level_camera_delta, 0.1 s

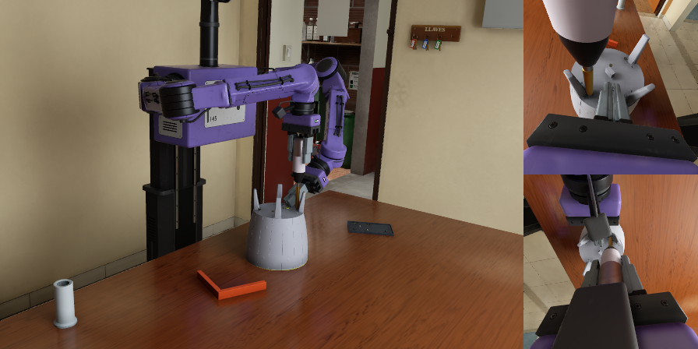R 117 325 1421, 1 100 -1, 80 -1 -60, 35. L 98 459 1447, -61 57 -55, -67 0 74, 2. Base. Camera 619, 1 26 97, 100 -4 0

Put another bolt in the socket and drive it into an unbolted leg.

R498501501501500501490 L500503500501500500504
